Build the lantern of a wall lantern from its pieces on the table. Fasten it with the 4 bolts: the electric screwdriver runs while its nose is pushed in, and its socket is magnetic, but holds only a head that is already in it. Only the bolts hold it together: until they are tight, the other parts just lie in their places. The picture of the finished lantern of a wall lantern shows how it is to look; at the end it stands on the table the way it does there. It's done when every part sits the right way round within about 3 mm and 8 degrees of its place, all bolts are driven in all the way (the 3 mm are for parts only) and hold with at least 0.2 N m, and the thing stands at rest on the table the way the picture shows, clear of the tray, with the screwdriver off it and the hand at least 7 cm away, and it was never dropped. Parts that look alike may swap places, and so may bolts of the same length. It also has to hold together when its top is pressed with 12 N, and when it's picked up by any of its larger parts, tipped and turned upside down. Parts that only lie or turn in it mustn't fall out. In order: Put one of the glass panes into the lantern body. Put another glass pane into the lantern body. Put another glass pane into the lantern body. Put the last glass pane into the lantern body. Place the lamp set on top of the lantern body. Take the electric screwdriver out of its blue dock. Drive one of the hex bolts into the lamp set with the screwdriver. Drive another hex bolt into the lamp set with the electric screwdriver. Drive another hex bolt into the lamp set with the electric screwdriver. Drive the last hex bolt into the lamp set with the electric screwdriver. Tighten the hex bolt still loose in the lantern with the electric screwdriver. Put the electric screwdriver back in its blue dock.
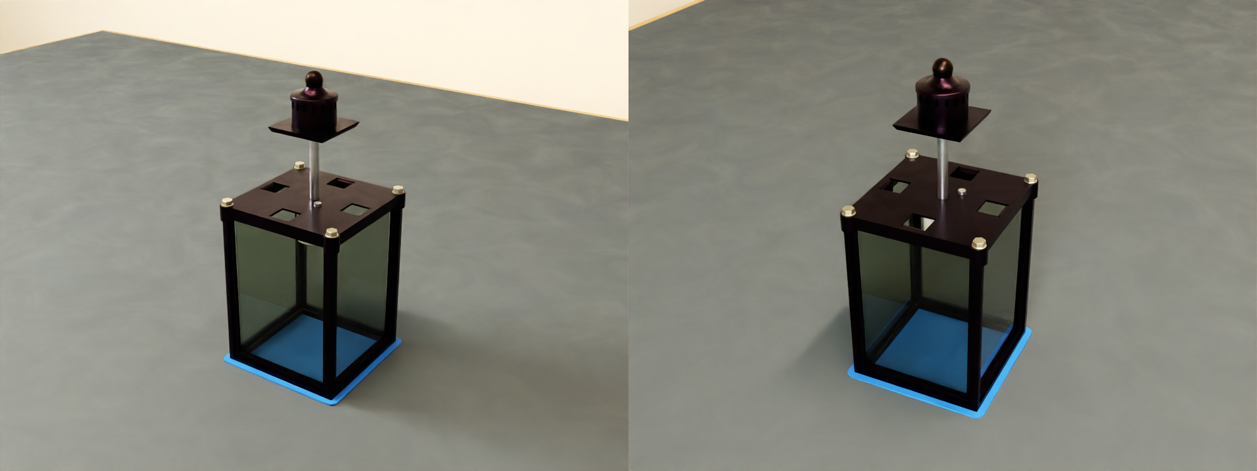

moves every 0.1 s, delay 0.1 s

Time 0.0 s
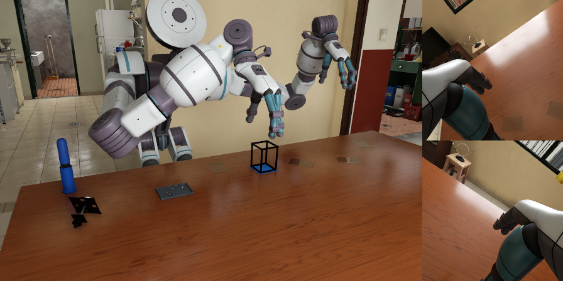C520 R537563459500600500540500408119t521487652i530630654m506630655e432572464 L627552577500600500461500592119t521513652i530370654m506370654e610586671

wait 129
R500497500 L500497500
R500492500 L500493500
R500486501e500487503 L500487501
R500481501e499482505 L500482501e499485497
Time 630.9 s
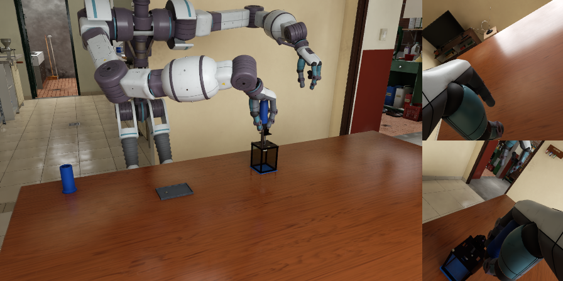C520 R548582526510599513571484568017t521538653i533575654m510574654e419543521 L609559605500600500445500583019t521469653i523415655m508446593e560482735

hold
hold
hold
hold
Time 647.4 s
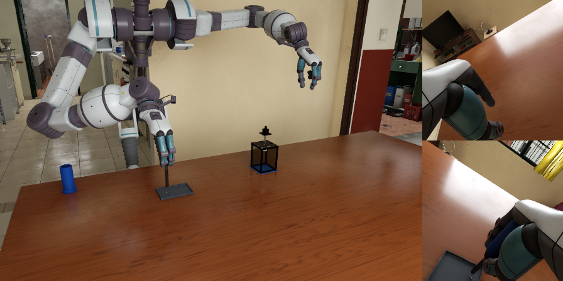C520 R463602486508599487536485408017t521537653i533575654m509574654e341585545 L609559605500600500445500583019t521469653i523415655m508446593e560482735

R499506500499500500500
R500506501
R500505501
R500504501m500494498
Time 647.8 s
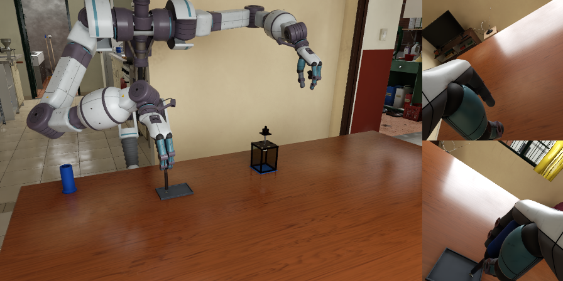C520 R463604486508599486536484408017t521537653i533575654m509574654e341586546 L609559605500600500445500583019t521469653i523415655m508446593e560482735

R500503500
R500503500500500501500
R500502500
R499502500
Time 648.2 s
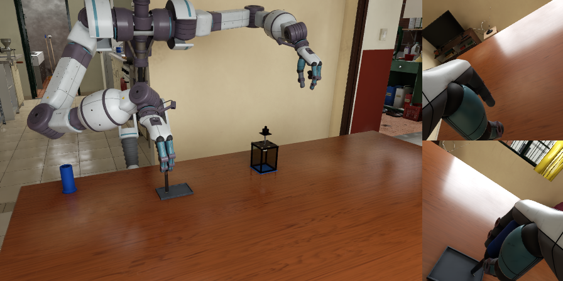C520 R463606486508599486536484408017t521537653i533575654m509574655e341586547 L609559605500600500445500583019t521469653i523415655m508446593e560482735

R499502500
R500499500
R500499500
hold
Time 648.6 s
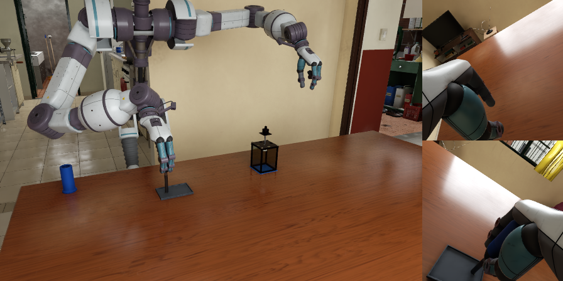C520 R463607486508599486536484408017t521537653i533575654m509574655e341586547 L609559605500600500445500583019t521469653i523415655m508446593e560482735

hold
hold
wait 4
R499501500
hold
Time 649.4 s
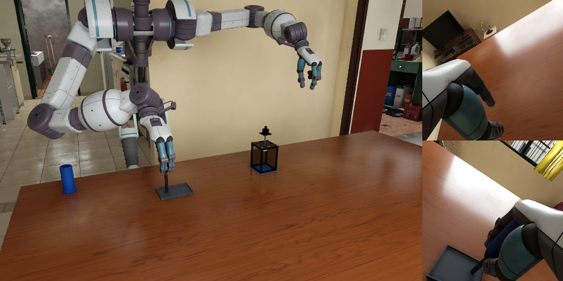C520 R463607486507599486536484408017t521537653i533575654m509574655e341586547 L609559605500600500445500583019t521469653i523415655m508446593e560482735

R498501500
R497501500
R495501500
R495501500
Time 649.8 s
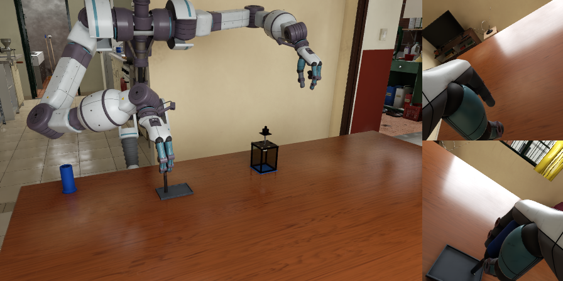C520 R462607486508599486536484408017t521537653i533575654m509574655e340586547 L609559605500600500445500583019t521469653i523415655m508446593e560482735

R495501501500499500500
R496501500500495500500
R496501500500490500500
R497501499500485500500
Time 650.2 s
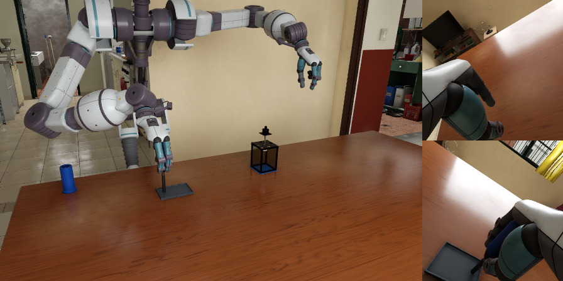C520 R460607486508599486540484410017t521537653i533575654m509574655e337586548 L609559605500600500445500583019t521469653i523415655m508446593e560482735

R499501499500481500500
R499500499500479500500
R499500499501479500500
R499500499501479499500
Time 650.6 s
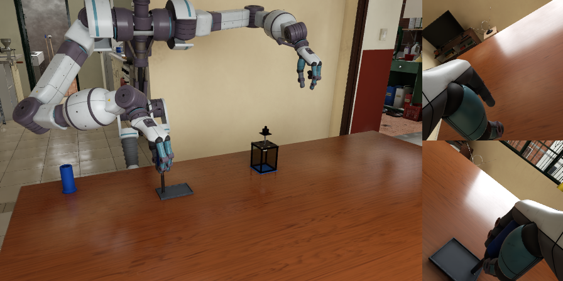C520 R460607486511599488562484423017t521537653i533575654m509574655e329580545 L609559605500600500445500583019t521469653i523415655m508446593e560482735

R500500499501479499500e481476486
R499500498500479499500
R500500498500479500500
R500500498501479499500
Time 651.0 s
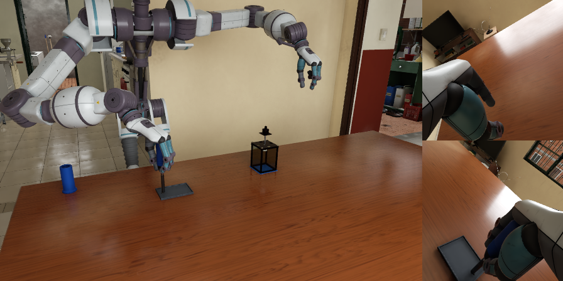C520 R460607486514599491581484443017t521537653i533575654m509574655e323571539 L609559605500600500445500583019t521469653i523415655m508446593e560482735

R500500499501479499500
R499501498501479499500
R499500498501479500500
R500500498501479500500
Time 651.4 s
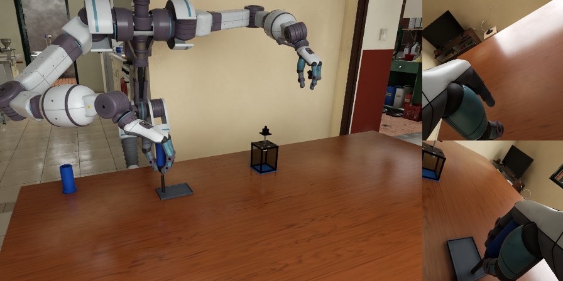C520 R460607486516599495592484465017t521537653i533575654m509574655e320563534 L609559605500600500445500583019t521469653i523415655m508446593e560482735

R501500498501479500500
R501500499501479500500
R500500499500479500500
R500500499500479499500
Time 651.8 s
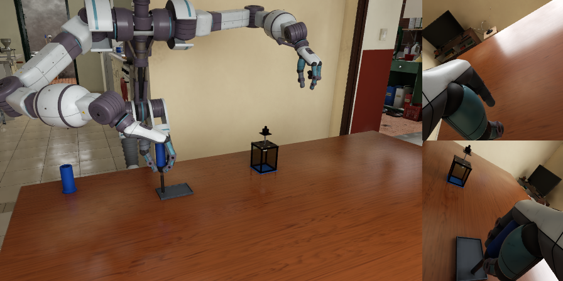C520 R460607485516599501599484496017t521537653i533575654m509574655e322558529 L609559605500600500445500583019t521469653i523415655m508446593e560482735

R501500499501479500500t502521494
R501500499501479500500
R502500499501479500500
R501500499500480500500
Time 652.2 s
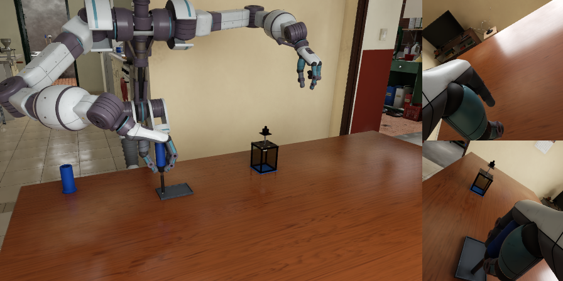C520 R460607485516599505596484521017t521537653i533575654m509574655e328557526 L609559605500600500445500583019t521469653i523415655m508446593e560482735

R501500499500482501500m499494497
R501499499500488501500
R501497499
R500492499500498500500t504521494
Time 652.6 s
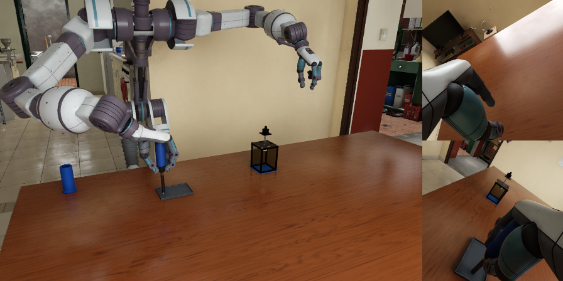C520 R460607485514599509588483544017t520538653i533575654m509574655e335557522 L609559605500600500445500583019t521469653i523415655m508446593e560482735

R500485500
R500482500500500500500e498490495
R500483500
R500489499t503521493
